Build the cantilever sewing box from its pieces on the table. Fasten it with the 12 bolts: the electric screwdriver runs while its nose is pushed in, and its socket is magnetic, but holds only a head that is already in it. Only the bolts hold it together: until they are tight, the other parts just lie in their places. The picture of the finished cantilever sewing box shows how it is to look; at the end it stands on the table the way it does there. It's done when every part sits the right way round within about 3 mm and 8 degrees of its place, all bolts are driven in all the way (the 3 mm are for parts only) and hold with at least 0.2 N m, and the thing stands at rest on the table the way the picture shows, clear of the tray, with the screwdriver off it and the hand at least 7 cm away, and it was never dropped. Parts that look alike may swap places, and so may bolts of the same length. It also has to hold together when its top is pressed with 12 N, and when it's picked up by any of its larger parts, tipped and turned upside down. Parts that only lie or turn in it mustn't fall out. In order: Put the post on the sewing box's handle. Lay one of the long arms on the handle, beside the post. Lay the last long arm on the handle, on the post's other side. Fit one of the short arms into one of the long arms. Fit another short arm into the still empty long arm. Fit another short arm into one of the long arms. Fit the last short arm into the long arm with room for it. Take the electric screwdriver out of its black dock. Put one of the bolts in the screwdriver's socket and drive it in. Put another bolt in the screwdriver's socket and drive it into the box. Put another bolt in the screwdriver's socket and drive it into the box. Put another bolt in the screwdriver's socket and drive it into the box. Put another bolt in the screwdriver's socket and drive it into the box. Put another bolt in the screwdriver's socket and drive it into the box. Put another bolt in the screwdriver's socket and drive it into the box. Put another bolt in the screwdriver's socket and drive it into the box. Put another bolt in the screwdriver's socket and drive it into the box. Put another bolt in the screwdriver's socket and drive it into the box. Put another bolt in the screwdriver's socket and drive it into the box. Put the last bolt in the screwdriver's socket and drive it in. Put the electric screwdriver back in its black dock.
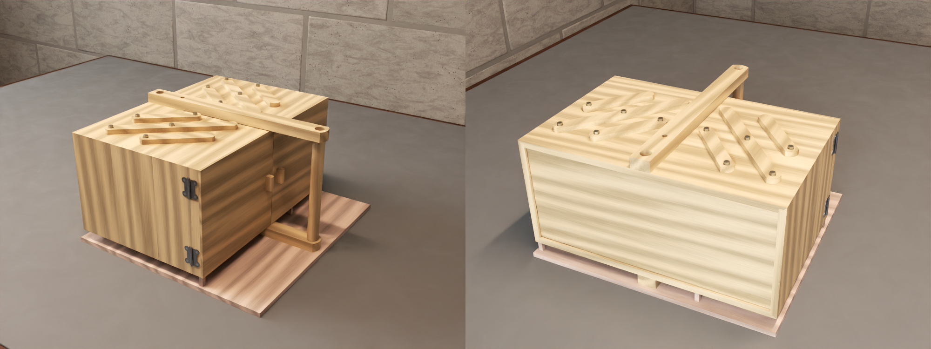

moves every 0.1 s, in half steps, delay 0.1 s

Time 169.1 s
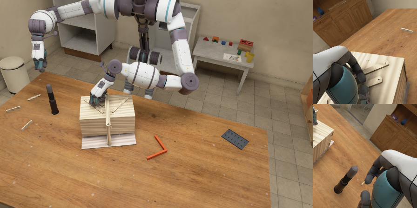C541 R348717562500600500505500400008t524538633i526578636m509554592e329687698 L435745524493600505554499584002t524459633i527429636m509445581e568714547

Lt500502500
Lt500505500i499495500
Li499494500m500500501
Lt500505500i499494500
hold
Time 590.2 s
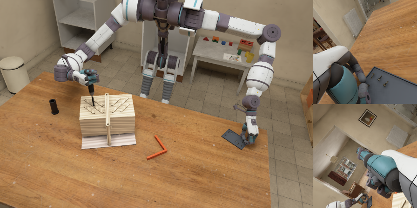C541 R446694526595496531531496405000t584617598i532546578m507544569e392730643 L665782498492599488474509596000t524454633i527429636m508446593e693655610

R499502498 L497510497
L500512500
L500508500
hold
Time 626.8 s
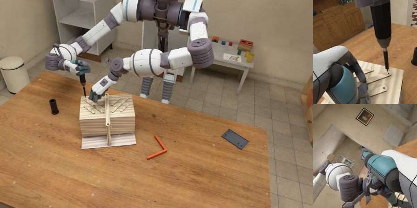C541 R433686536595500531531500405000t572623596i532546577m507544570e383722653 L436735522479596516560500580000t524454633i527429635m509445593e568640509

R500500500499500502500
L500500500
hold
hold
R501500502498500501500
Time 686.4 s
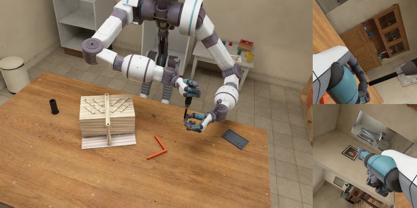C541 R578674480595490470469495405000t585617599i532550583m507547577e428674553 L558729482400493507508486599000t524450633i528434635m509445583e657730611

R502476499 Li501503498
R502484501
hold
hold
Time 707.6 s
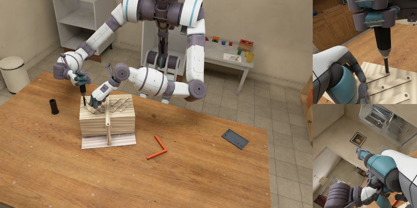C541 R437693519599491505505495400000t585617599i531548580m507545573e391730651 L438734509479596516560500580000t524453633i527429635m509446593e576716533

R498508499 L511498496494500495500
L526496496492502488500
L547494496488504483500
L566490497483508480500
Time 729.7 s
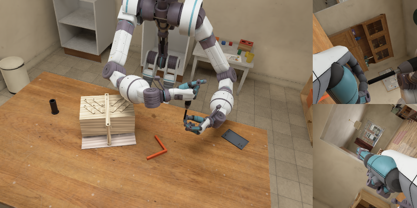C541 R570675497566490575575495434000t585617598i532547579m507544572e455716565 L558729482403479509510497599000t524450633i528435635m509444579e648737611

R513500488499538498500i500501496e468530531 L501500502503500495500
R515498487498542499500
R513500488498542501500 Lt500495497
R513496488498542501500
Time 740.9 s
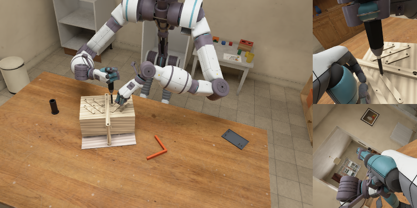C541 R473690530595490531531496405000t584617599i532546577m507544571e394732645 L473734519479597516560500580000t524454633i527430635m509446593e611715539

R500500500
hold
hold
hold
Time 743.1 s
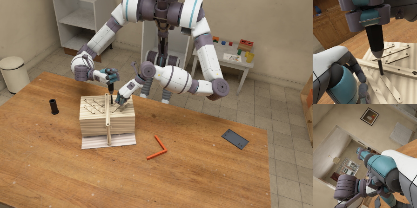C541 R473692530595492531530495405000t584617599i532546577m507544572e396734646 L473734519479597516560500580000t524454633i527430635m509446593e611715539

hold
R499506498
hold
R499506498
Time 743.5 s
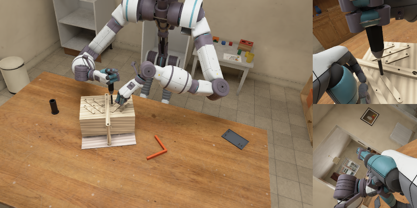C541 R473692530595492531531495405000t584617599i532546577m507544572e397735646 L473734519479597516560500580000t524454633i527430635m509446593e611715539

L502500499t500502500i500498500
L510502497499504498500t500504500i500496500
L522506495498510499500
R500506500 L542510493496520499500
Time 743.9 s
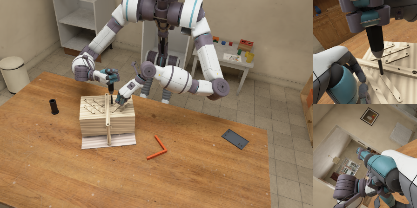C541 R473693530595492531531495405000t584617599i532546577m507544572e397735646 L473735519480597516561500579000t524455633i527428635m509446593e612715539

R500506500 L560514492493530498500
L580514488491538497500
L594516486491542497500e601440517
R499506498 L600518484491544497500
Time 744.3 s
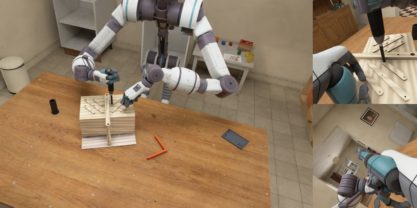C541 R473693530595492531530495405000t584617599i532546577m507544572e397735646 L485737517485598514575503566001t524457633i527426635m509446593e626709541

L602520483493546496500
L602520485492546494500
L602520485490546495500
R499506498 L600522486490548495500
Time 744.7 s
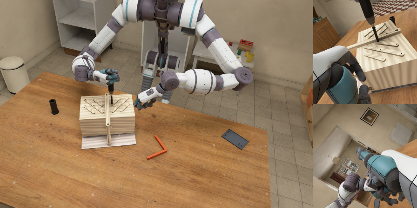C541 R473693530595492531530495405000t584617599i532546577m507544572e397735646 L506741515492599510592504539001t524458633i527426635m509446593e645696546

L600524486493546496500
L598524487493542496500
L600524486493536496500
R498506501 L602522485494524495500
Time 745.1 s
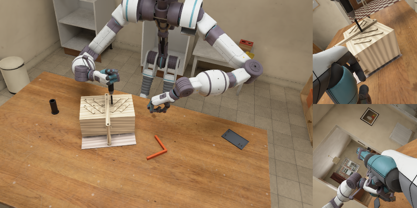C541 R473693530595492531530495405000t584617599i532546577m507544572e397735646 L527746512497600504600503507001t524458633i527426635m509446593e658687553

L605522487497506497500e556452546
R500506500 L603522487498486499500
L600522490500470500500
L599522488501460502500
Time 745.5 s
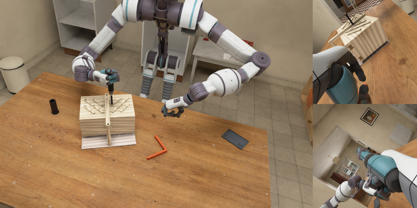C541 R473693530595492531530495405000t584617599i532546577m507544572e397735646 L548750509498600500600502501001t524458633i527426635m509446593e670678563

L600522486501454502500
R499506498 L604524485501452502500
L606524484501452502500
L604522483501452502500
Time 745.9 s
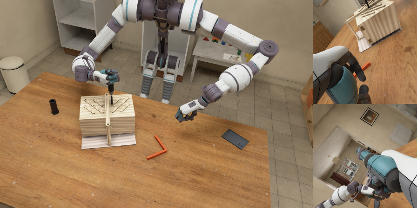C541 R473693530595492531530495405000t585617599i532546577m507544572e398735646 L568755507497600501595503532001t524458633i527426635m509446593e681664576

L602522485501454502500
R498506499 L601522488501454504500
L601522488501452504500
R499506498 L598520487501452502500
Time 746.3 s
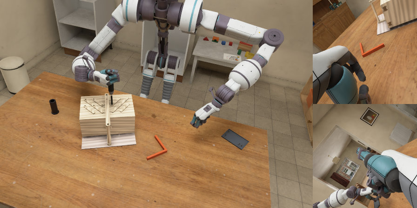C541 R473693530595492531531495405000t585617599i532546577m507544572e398735646 L590759504495600501579504562001t524458633i527426635m509446593e687651585

L598520487501454502500
R499506498 L598520485501454502500
L596522485500454500500
R500508500 L596522487500454500500
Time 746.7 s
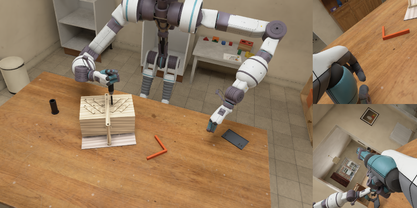C541 R473694530595492531531495405000t585617599i532546577m507544572e398735646 L610763501492600499554505584001t524458633i527426635m509446593e689641591

L601522488501452502500
L603522487501452502500
L602522485501452502500e507504523
L602522483500452500500
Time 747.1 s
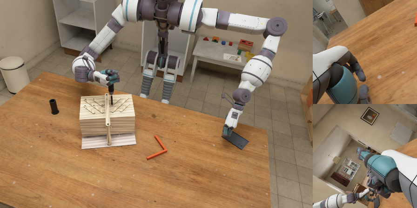C541 R473694530595492531531495405000t585617599i532546577m507544571e398735646 L631768499491600498523504597001t524458633i527426635m509446593e690638595

L601522482500452500500
L594526486501454502500
L584526487501456502500
L568524490500464500500
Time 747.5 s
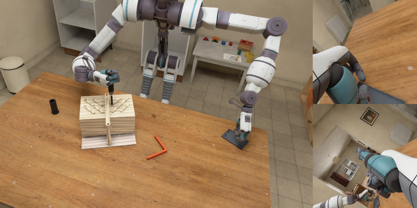C541 R473694530595493531531495405000t585617599i532546577m507544571e398735646 L651772496490599495490504599001t524458633i527426635m509446593e691639597

L552520492499474498500
L530514495499484498500
L515512495
hold
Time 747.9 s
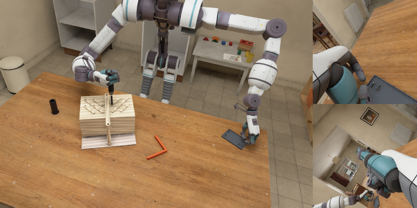C541 R473694530595493531531495405000t585617599i532546577m507544571e398735646 L663776494490599493471504595001t524458633i527426635m509446593e691641597

hold
hold
L500500500500498500500
hold
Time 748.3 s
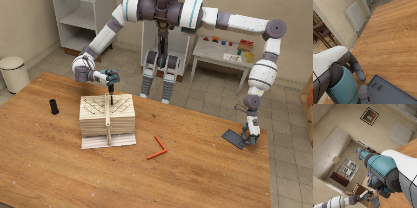C541 R473694530595493531531495405000t585617599i532546577m507544571e398735646 L664777494491599493470504595001t524458633i527426635m509446593e691641596

hold
hold
hold
hold
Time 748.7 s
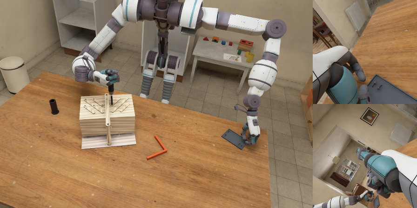C541 R473694530595493531531495405000t585617599i532546577m507544571e398735646 L664777494491599493469504595001t524458633i527426635m509446593e691641596

hold
hold
hold
hold
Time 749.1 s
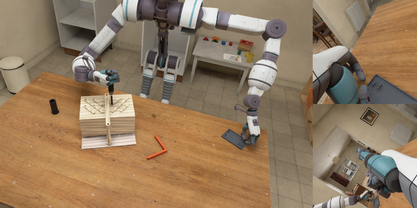C541 R473694530595493531531495405000t585617599i532546577m507544571e398735646 L664777494491599493469504595001t524458633i527426635m509446593e691641596

L497502497
L492506494
L488514489
L485522486
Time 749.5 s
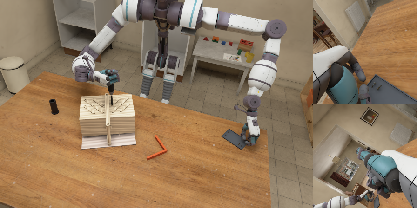C541 R473694530595493531531495405000t585617599i532546577m507544571e398735646 L663777493491599493469504595001t524458633i527426635m509446593e690642595

L485524486
L491520490
L494516494
L498512499
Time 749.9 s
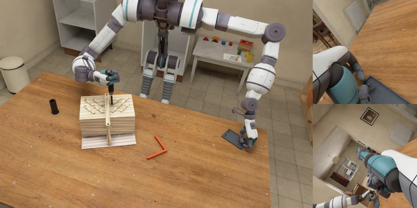C541 R473694530595493531531495405000t585617599i532546577m507544571e398735646 L661782491491599493469504595001t524458633i527426635m509446593e689646592

L500510500
hold
L500504500
L497502505
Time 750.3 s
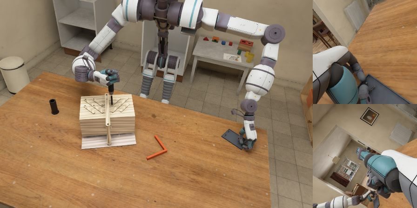C541 R473694530595493531531495405000t585617599i532546577m507544571e398735646 L660784491491599493469504595001t524458633i527426635m509446593e689647591

L497502509
L497502509i499500500
L497502509
L495502510
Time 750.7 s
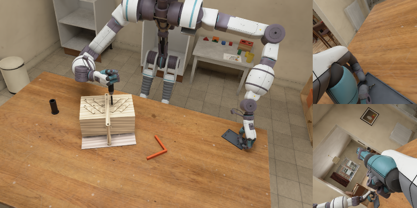C541 R473694530595493531531495405000t585617599i532546577m507544571e398735646 L660784492491599493469504595001t524458633i527426635m509446593e689647591

L495504510
L496502507
L499502509
L497500509
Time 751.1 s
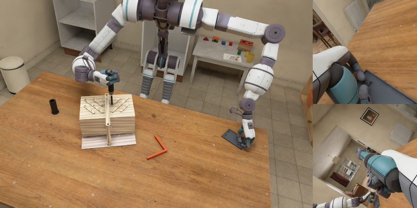C541 R473694530595493531531495405000t585617599i532546577m507544571e398735646 L659785494491599493469504595001t524458633i527426635m509446593e689646592

L496498507
L497494505
L501490502t500496500i500504500
L502484501t500498499i500502499m500500499
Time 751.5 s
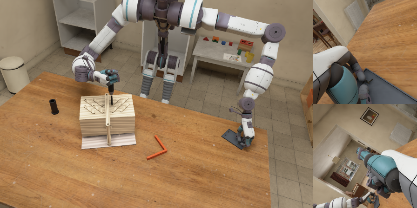C541 R473694530595493531531495405000t585617599i532546577m507544571e398735646 L659784496491599493469504595001t524458633i527426635m509446593e690645593

L507480504t501496498i501503498m500500496
L515476508t501496498i501503498
L518478511t500497499m500500496
L513484509i500502500m500500496
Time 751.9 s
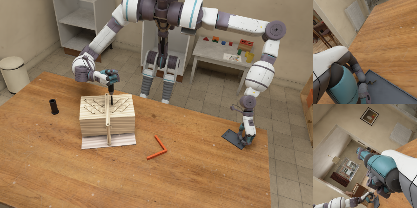C541 R473694530595493531531495405000t585617599i532546577m507544571e398735646 L660780497491599493469504595000t525454632i528430634m509446590e690642595

L508492506t500499500m500500496
Lt500499500i500501500m500500496
R499508498 Lt500498500i500501500m500500496
L498500499t499502502i499498502m499500508
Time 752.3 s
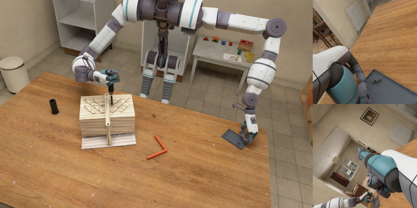C541 R473694530595493531531495405000t585617599i532546577m507544571e398735646 L662778499491599493469504595000t525452631i528432633m509446585e691640597

R498506499
Lm500500508
hold
hold
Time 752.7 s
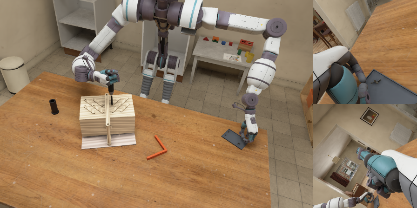C541 R473694530595493531531495405000t585617599i532546577m507544572e398735646 L662778498491599493469504595000t524453633i527430635m509446592e691640597

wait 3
L499502498500502500500
L499504496500504500500
L496508493498506499500
L493512490496510499500
L490516486493512498500
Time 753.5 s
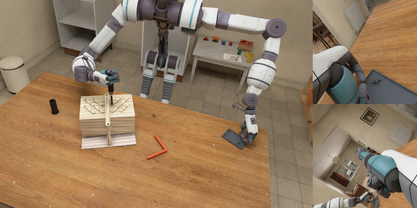C541 R473694530595493531531495405000t585617599i532546577m507544572e398735646 L662778498491599493471504596000t524453633i527430635m509446592e691641597

L491520484493514498500
L489522485494514500500
L492520488496512499500
R499506498 L494516494
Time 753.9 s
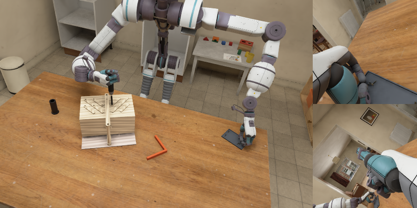C541 R473694530595493531531495405000t585617599i532546577m507544572e398735646 L660782495491599489481509598000t524453633i527430635m509446592e690644594

L495512497
L498510499
L500506500
L500506500
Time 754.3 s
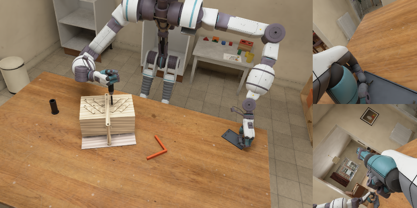C541 R473694530595493531531495405000t585617599i532546577m507544572e398735646 L659785494491599488483510598000t524453633i527430635m509446592e690646593

Lt500501501
Lt501502501
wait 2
Li500501500
Lt500498501i500504500
Lt500497501i501505500
hold
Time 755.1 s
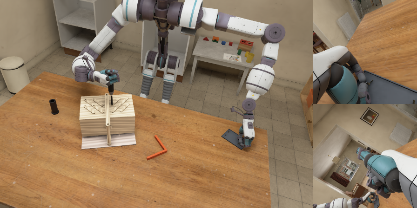C541 R473694530595493531531495405000t585617599i532546577m507544572e398735646 L659785494491599489483510598000t524453632i527431636m509446592e690646592

Lt500497501
Lt501500500i500502499
Lt500499499i500503498m500500497
L499504498m500501496
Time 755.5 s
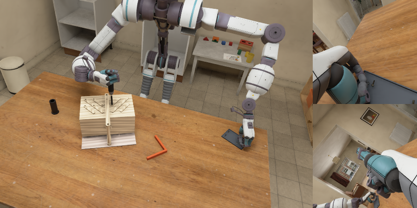C541 R473694530595493531531495405000t585617599i532546577m507544572e398735646 L659785494491599488483510598000t524450633i528434636m509446592e690646592

L499500498t500498499
L499494498m500500496
L499486498m500500496
L499480498m500500496
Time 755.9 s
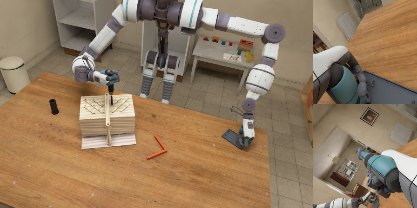C541 R473694530595493531531495405000t585617599i532546577m507544572e398735646 L659785494491599489483510598000t524450632i528435635m509447588e690646593

L500478500500502500500m500500497
L500484500m500499498
Lm500499498
hold
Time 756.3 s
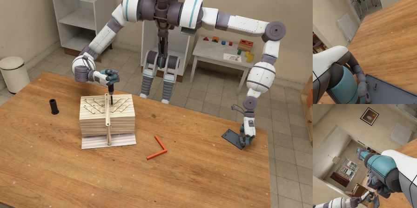C541 R473694530595493531531495405000t585617599i532546577m507544572e398735646 L659780494491599488484510598000t524450632i528435635m509446584e690644595

hold
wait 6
L499500498
R499502498 L492500494498500501500
R499496498 L480498489499500502500
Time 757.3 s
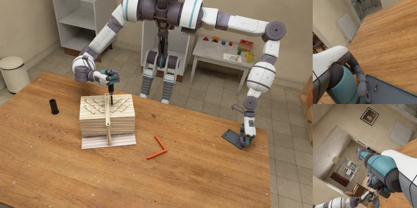C541 R473694530595493531531495405000t585617599i532546577m507544572e398735646 L659780494491599488484510598000t524450632i528435635m509446582e690644595

R503488497 L459494481499500504500
R511482495501498498500 L441490472498502507500
R526472490499494498500e501498470 L424492465497504509500
R545468484498492501500 L415492461497504511500
